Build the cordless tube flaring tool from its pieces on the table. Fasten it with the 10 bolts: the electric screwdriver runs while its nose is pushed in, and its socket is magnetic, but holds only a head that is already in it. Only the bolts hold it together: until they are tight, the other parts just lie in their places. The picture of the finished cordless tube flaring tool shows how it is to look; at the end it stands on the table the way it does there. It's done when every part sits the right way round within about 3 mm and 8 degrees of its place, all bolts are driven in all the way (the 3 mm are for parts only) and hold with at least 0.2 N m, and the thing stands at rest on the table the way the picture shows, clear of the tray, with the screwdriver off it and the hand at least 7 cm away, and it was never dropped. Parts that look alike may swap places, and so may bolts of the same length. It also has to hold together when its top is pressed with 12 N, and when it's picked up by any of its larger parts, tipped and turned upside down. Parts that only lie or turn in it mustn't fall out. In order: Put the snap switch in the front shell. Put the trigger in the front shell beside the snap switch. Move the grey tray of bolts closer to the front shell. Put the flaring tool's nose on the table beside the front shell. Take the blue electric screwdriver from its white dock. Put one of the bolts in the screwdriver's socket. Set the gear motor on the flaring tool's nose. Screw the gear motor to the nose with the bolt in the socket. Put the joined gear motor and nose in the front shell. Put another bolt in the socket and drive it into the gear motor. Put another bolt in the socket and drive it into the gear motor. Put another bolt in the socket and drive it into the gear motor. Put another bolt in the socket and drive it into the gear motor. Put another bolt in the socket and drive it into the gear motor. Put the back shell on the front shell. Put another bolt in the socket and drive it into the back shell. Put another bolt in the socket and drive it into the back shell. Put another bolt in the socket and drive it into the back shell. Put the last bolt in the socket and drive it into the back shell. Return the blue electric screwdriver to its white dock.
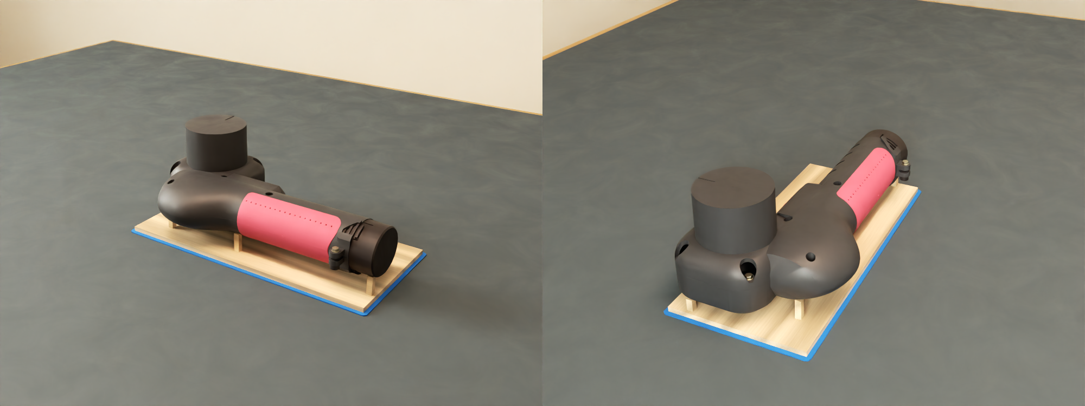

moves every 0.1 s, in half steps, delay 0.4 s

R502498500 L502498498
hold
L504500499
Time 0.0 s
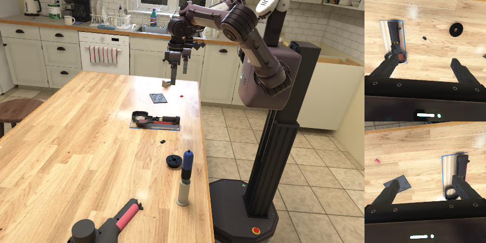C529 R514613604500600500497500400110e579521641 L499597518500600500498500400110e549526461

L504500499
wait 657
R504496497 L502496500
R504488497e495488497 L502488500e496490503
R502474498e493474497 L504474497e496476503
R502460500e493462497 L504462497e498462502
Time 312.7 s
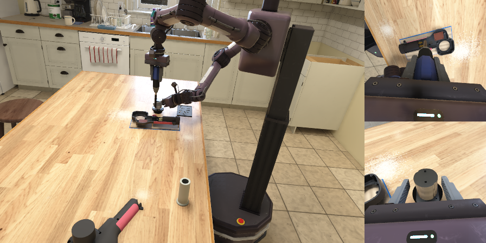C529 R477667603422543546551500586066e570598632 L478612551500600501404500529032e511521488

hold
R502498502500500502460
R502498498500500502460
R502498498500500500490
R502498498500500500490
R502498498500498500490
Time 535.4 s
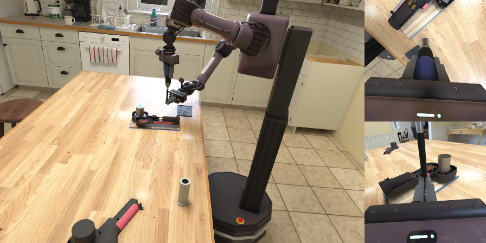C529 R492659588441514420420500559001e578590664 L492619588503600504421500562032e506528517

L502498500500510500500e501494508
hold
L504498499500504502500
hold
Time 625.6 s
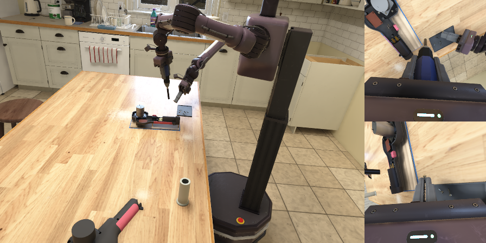C529 R504665606456567440502567574002e584570681 L489617579519596520550473582032e507531499

R488480478511476583500e484548466
R482486469511482571500
R469494453507490550500
R465498449503496528500
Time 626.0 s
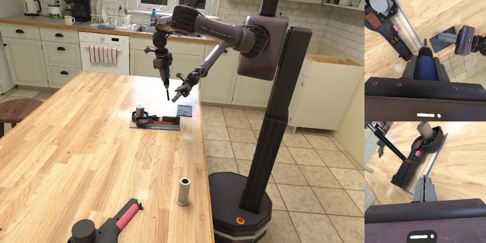C529 R501661601446540426442546568002e585577679 L489618579519596520550473582032e506532499

R473502460
R484502477500502502500 L504496499502500500500
hold
hold
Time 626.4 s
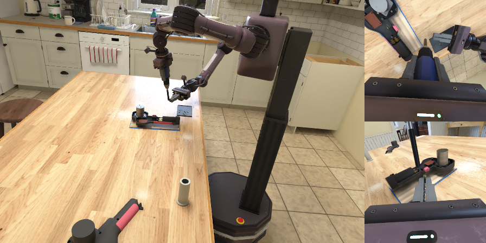C529 R497659596442518421420507560002e581587670 L489619579519596520550473582032e506532499

L502496500
R502498500
hold
hold
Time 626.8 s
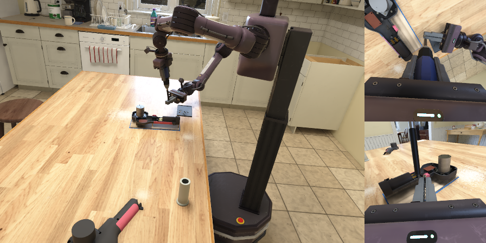C529 R491659588441513420420500559002e578591665 L489618579520596521550472582032e506532498

hold
hold
hold
hold
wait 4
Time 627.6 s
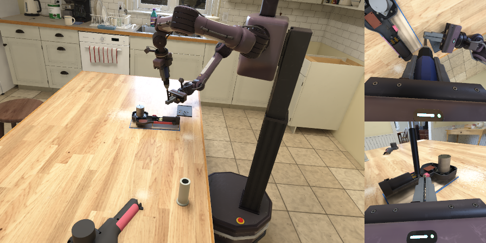C529 R491659588441514420420500560002e578590665 L489618579520596521550472582032e506532498

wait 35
L498498500
L489498504500502500500
L485500507
L489504506498500498500
L496506503
L500504500500500500500
L502502498
L502500500
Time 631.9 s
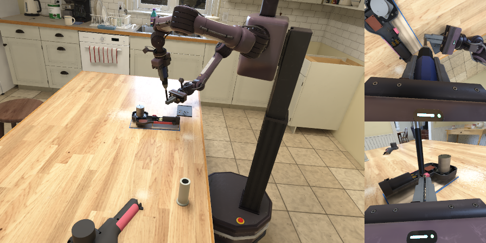C529 R491659588441514420420500560002e578590665 L486619579520596520550472582032e506532500

L504500501
R502494500 L506500501
hold
L504500501
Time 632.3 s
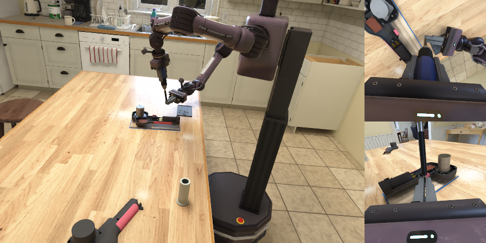C529 R492660588441514420420500560002e578590665 L485620580521596520550472582032e506533502

hold
L508500501
L508500501
L506500501
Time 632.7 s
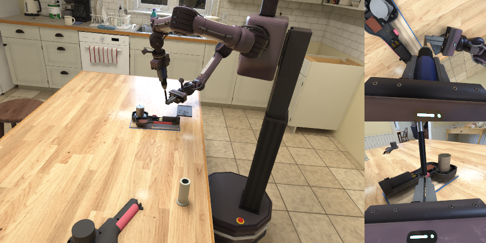C529 R492660588441514420420500560002e578590666 L485620580520596520550472582032e506533502

L507500507494500503500
L513496516487500508500
L518494523481484509500
L520494523477454508500e499492553
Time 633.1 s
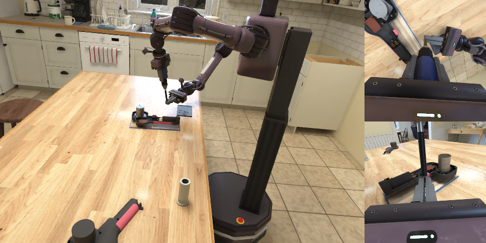C529 R492659588441514420420500559002e578590666 L486620581520596520550472582032e506533502

L520496523477436508500e504484556
L520498521479430510500e506480558
L517498515485428507500e508482547
L509498506492428503500
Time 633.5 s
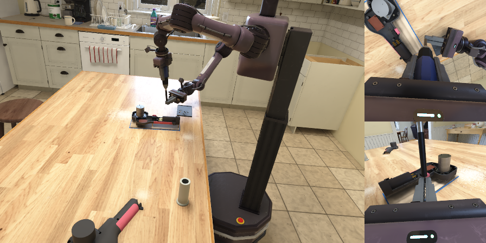C529 R492659588441514420420500560002e578590666 L488620583515598512547483586032e505531508

L504498499498428500500e498508502
L501500496500428500500e500498498
L501500496500430500500
L502498498500430500500
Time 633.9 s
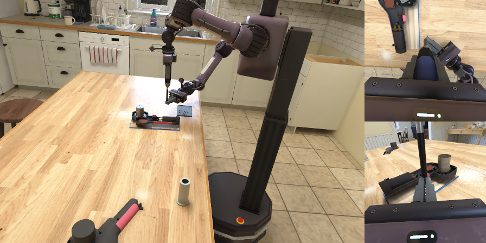C529 R492659588441514420420500559001e578590665 L491619588505600501498499600032e507527519

L504498497500428500500e497512494
L504498497500428500500e502496500
L504498499500430500500
L504498499500430500500e496508503
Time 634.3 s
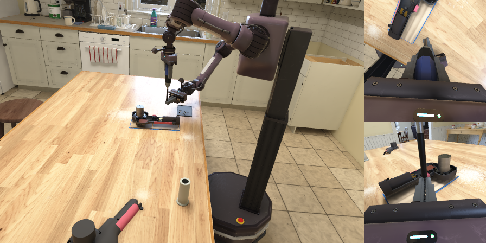C529 R491659588441514420420500559002e578590665 L492619588504600503446500584032e506527518

L504500499500452500500
L502500500500490498500
L502500500500510498500
hold
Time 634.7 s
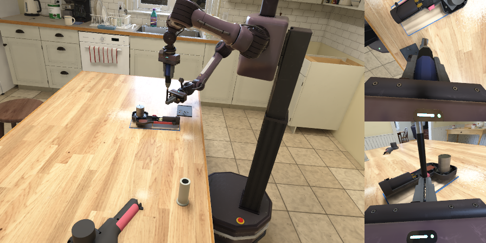C529 R492659588441514420420500559002e578590666 L492619588502600505410499543032e506528516

hold
L504498497500502500500
hold
hold
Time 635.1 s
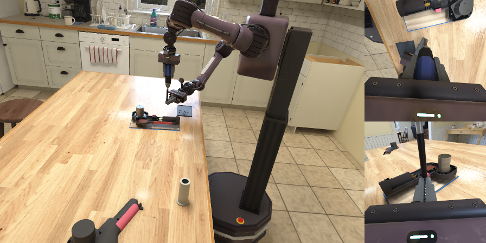C529 R492659588441514420420500560001e578590665 L492619588501600505404500528032e506529516

hold
hold
hold
hold
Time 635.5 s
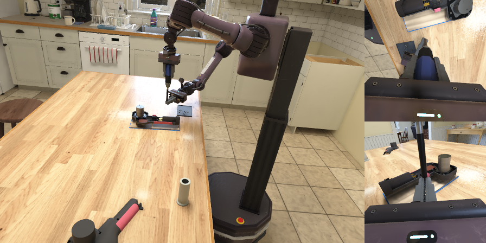C529 R492659588441514420420500559001e578590665 L492619588501600505404500529032e506529516

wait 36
R502498498500500500514
R502498498500500500509
hold
R502498500
hold
hold
hold
hold
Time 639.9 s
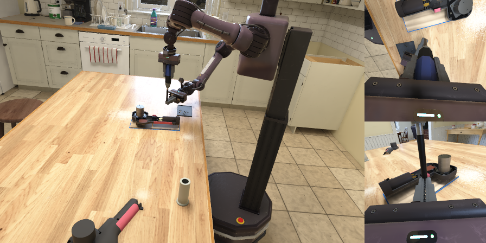C529 R492659588441514420420500559001e578590665 L492620588501600505404500529032e506529516

L502492500
L502484498e505488503
L502474498e509476503
L504468497e509472505
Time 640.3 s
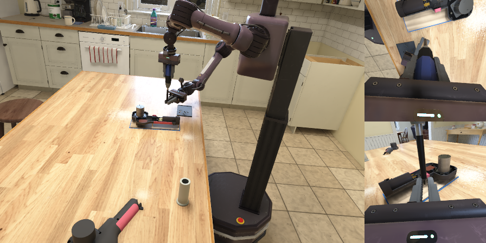C529 R491659588441514420420500559010e578590665 L492620588502600505404500529032e506529516

L504470499
L504482499
hold
hold
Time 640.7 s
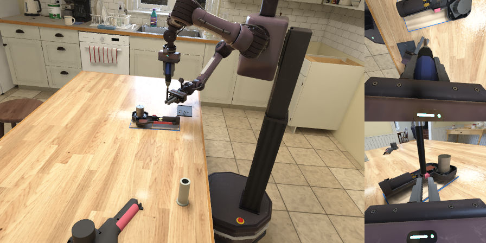C529 R491659588441514420420500559010e578590665 L492616588501600505404500529032e507526516

hold
hold
hold
hold
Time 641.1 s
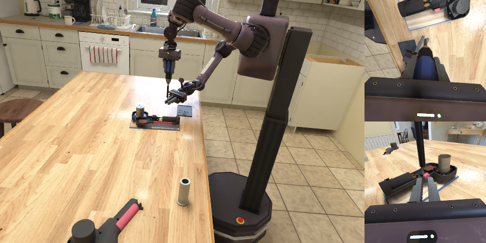C529 R492659588441514420420500559010e578590665 L492613588501600505404500529032e508523516

hold
hold
hold
hold
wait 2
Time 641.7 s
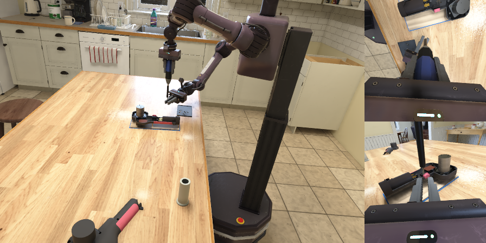C529 R492659588441514420420500559010e578590665 L492613588501600505404500529032e508523516

hold
hold
hold
hold
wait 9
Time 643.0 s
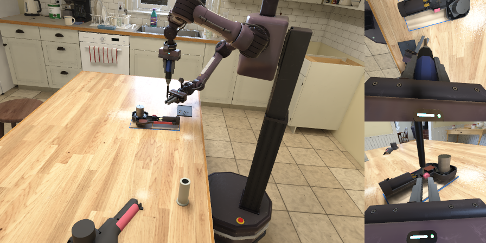C529 R492659588441514420420500559010e578590665 L492613588501600505404500529032e507523516

hold
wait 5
R504498501 L498498498
R515496514 L483500495
R522496522501502492500 L466504490
